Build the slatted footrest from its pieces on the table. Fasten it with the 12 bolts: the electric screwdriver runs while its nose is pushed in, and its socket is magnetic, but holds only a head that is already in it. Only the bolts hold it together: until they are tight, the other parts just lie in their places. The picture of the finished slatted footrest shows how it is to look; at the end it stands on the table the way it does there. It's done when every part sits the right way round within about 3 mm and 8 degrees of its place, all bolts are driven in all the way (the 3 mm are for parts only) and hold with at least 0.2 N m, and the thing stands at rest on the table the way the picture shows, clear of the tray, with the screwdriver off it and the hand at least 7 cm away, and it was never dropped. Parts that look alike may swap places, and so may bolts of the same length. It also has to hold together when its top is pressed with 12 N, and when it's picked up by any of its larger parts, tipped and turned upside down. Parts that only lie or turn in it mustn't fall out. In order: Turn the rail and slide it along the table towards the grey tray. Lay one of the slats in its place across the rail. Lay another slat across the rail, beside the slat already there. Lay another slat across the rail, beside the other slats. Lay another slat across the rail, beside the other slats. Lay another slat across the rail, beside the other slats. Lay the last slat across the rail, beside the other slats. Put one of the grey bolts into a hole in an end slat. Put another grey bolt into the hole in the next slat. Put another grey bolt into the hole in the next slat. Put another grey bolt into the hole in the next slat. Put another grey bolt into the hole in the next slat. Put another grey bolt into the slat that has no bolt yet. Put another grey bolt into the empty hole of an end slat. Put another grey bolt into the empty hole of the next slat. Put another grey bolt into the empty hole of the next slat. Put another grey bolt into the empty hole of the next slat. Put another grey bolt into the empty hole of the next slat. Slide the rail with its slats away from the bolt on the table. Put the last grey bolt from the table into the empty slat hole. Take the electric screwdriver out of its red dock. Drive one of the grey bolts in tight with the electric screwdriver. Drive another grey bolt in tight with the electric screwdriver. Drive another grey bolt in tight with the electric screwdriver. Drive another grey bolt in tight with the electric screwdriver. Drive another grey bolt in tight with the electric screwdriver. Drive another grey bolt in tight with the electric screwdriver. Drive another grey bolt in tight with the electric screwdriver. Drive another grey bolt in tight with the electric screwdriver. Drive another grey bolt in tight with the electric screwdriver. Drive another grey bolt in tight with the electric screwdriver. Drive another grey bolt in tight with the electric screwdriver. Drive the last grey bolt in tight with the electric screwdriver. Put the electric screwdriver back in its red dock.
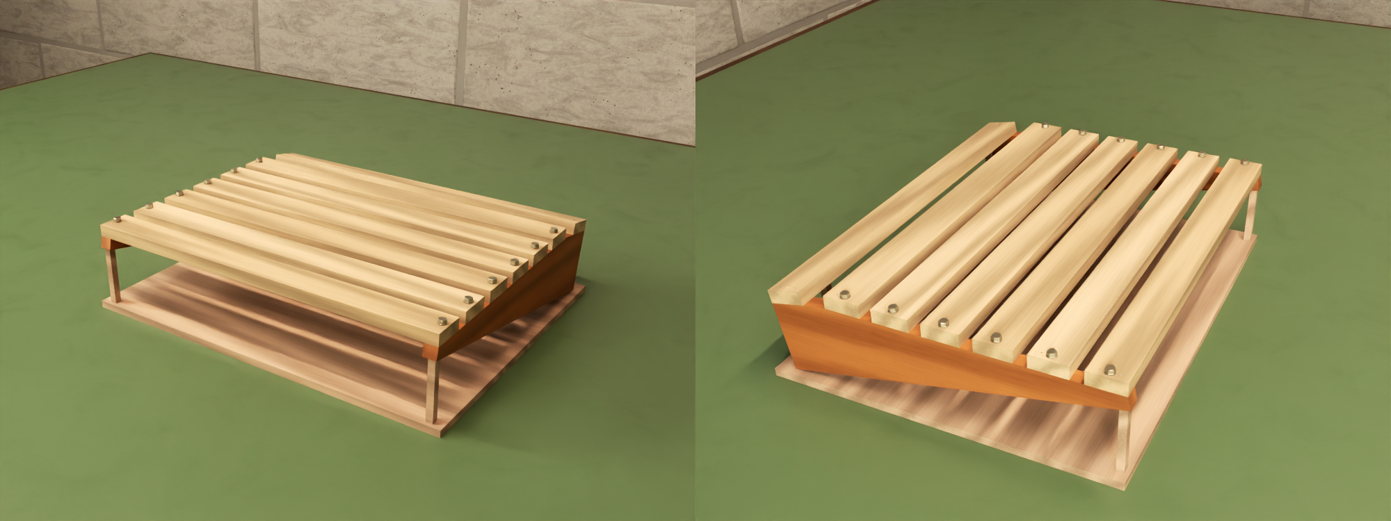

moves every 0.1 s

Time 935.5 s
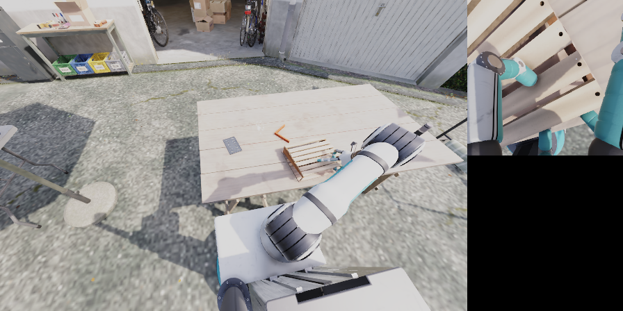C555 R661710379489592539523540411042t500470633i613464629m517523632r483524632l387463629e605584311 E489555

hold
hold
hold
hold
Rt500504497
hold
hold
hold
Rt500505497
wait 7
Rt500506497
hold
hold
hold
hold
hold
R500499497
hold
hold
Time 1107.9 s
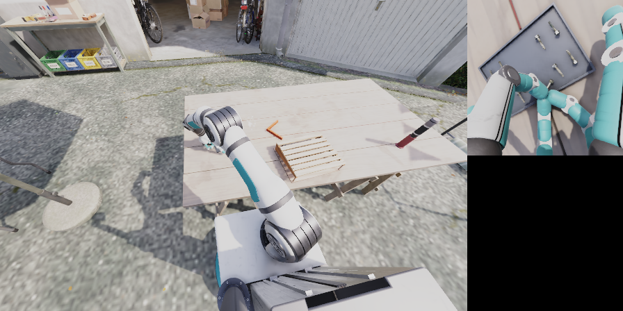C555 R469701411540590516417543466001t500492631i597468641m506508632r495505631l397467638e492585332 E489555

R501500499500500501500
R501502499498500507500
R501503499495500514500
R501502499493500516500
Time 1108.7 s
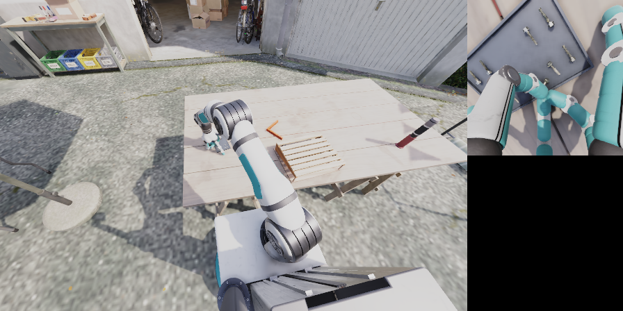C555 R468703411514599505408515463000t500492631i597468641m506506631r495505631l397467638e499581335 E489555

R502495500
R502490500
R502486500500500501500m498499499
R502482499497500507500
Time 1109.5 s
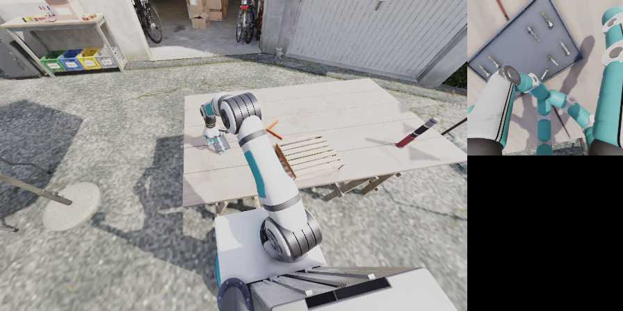C555 R468695411501600500407501462001t500492631i597468641m506507632r494505631l397467638e505575334 E489555

hold
hold
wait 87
R502499500500501501500i501500500
R503498500500506501500t500499500i504499498m499500499r501502500l497499497
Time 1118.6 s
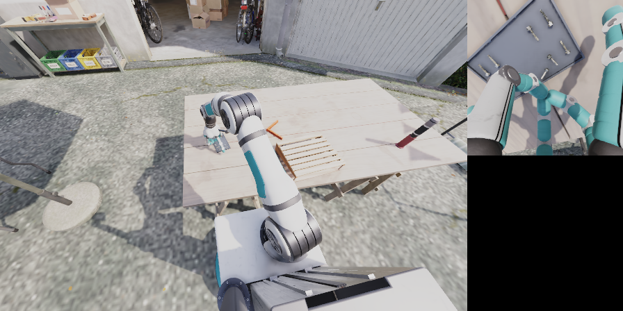C555 R468695411501600500407501463001t500492631i598468641m506507632r494505631l397467638e505575334 E489555

R504497501500513500500t500496501i510497493m501503500r498505501l493498494
R506496501500523500500t500493501i512496491m502505500r497506501
R508496502500532500500i511497491m502505501r497506501
R511495503500541500500i507498494
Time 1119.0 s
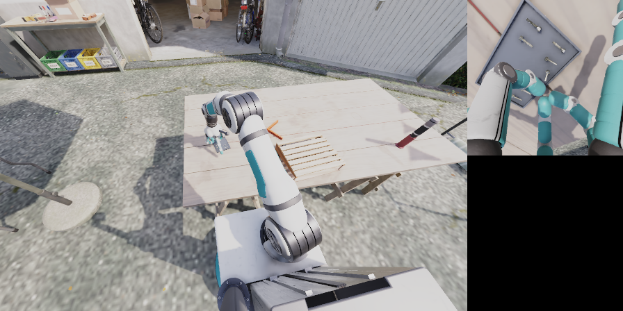C555 R470694412501600500400501494011t500486632i609464632m508511632r492510632l393466635e506574335 E489555

R512494504500545500500
R511494504500543501500l496498497
R509495502500538501500
R507496501500528500500l496499497
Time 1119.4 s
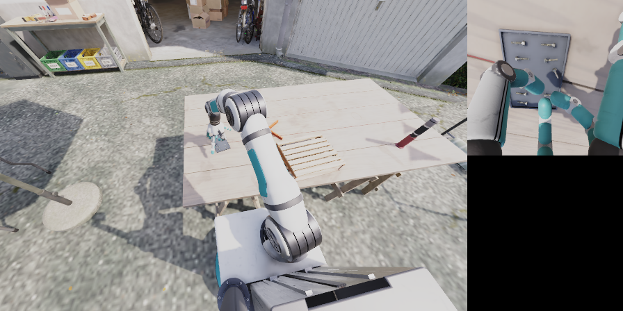C555 R474692413500600500415500553014t500485632i612463630m509512633r491512632l391464633e508573335 E489555

R505498501500518500500l496499496
R503499500500509500500
hold
Rl496499496
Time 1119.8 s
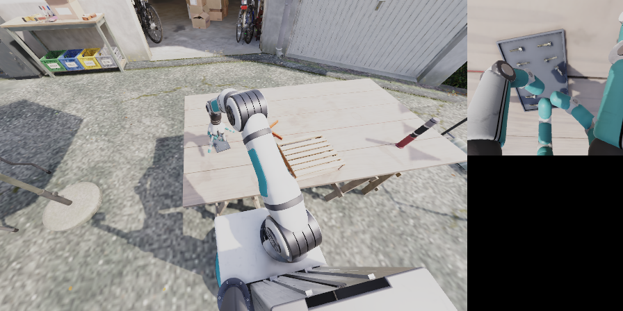C555 R475692413500600500425500566014t500485632i612463630m509512633r491512633l390464632e509573335 E489555

Rl496499496
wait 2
Rl496498496
hold
Rl497499497
Rl500500499
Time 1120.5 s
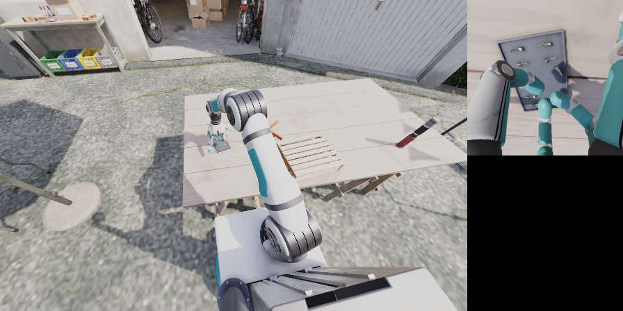C555 R475692413500600500425500566014t500485632i612463630m509512633r491512633l387463629e509573335 E489555

hold
Rl499500499
Rl498499498
Rl498499498
Rl496499496
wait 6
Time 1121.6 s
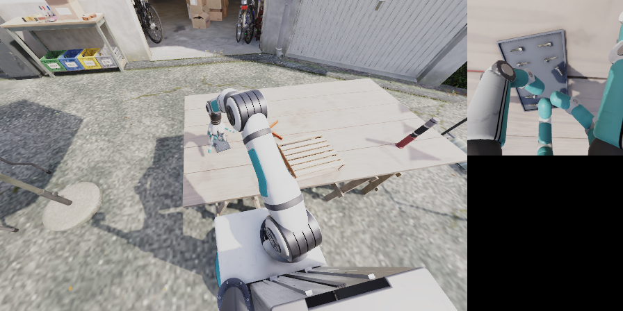C555 R475692413500600500425500566014t500485632i612463630m509512633r491512633l389464631e509573335 E489555

R499500499501500501500t500497500m502503500r498503500
R495503498502500502500t500496500
R490507496504500504500
R484512494506501507500
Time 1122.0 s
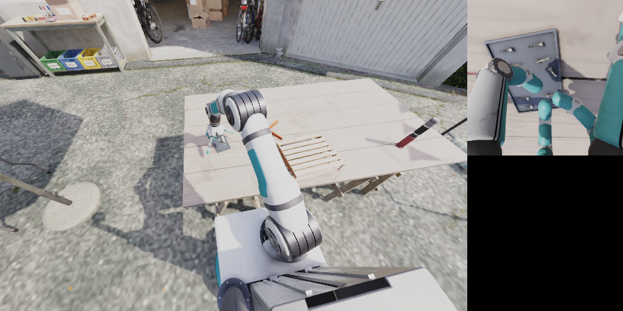C555 R472694413496600504425495566021t500481632i612463629m511515633r489515632l389464631e508572334 E489555

R483514493506501507500
R485513493505501506500
R491511495503500504500
R497508497
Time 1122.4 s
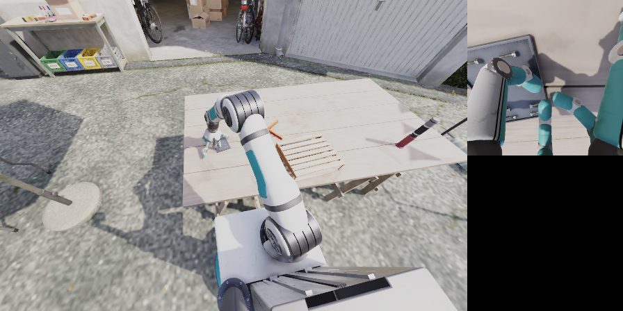C555 R466700411489599510427486566022t500481632i612463629m511515633r489515633l389464631e507572334 E489555

R500504499
hold
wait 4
R501500499
R501501499
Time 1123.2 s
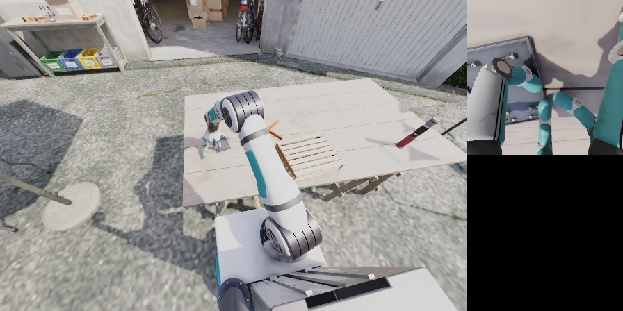C555 R466701411489599510427485566022t500481632i612463629m511515633r489515633l389464631e506573334 E489555

R501502499
R501502500
R502502501
R503500502
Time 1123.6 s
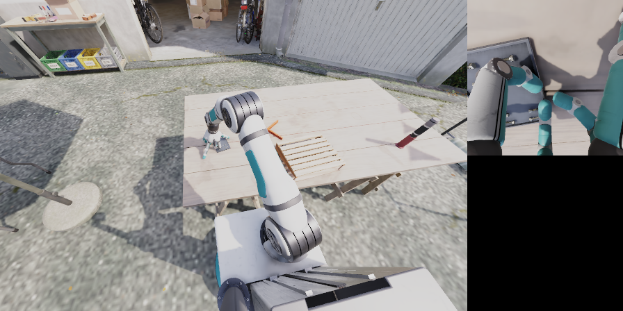C555 R466702411489599510426485566021t500482632i612463629m511515633r489515633l389464631e506574335 E489555

R504500503t500499501
R504499504t500499502
R504499504
R504498504
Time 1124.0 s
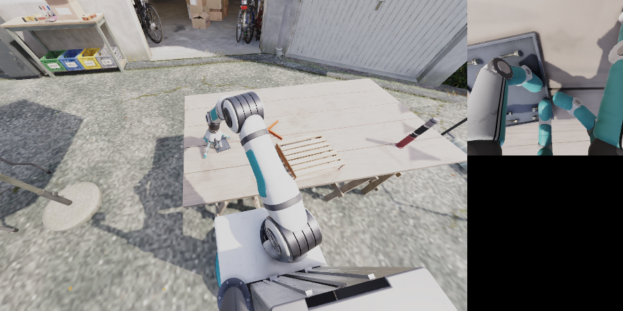C555 R467703412489599510426485566022t500481633i612463629m511515633r489515633l389464631e507575335 E489555

R504498503
R502495501t500500499
R502493499500499500500t500503499m499498500r501498500l498499498
R504490500500494498500t500502499m500499500r500499500
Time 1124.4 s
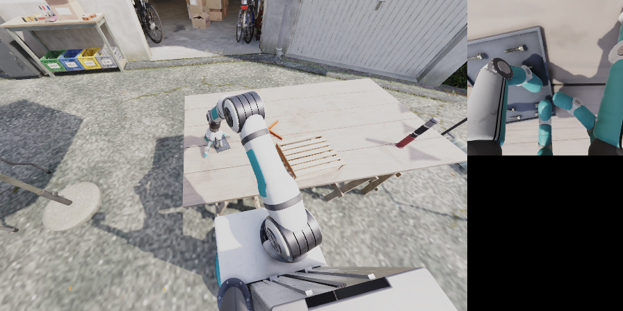C555 R468701413489599510426485566021t500481633i612463629m511515633r489515633l389464631e508574335 E489555

R508488503498488496500t500503498i497501502m499498498r501498498l500499500
R512483508496480493500t500503498i495502505m498498498r502498498l503501502
R516480510495474492500t500502499i494502505l504502504
R514482508496478493500i494502505r501499500l504502504
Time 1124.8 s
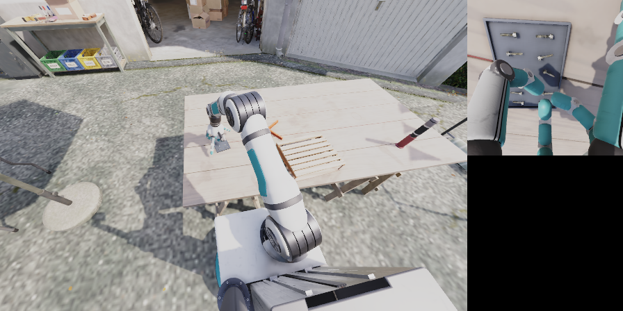C555 R473695416496600503410495544015t500485631i609465633m509513631r491513631l392465633e509575336 E489555

R510488504497485495500i496501503l506502505
R505494501498492497500t500501500m500499500l503501503
Ri502499498
hold
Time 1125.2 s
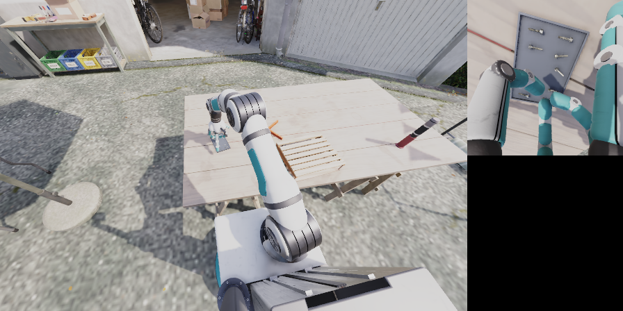C555 R475692417501600499405501531014t500485631i602467639m509512631r491513631l396467637e509576337 E489555

Rr501499500
Rm499499500l501500500
Rl501500501
Rt500501500l502500501
Rl503501502
Rr500499500l501500500
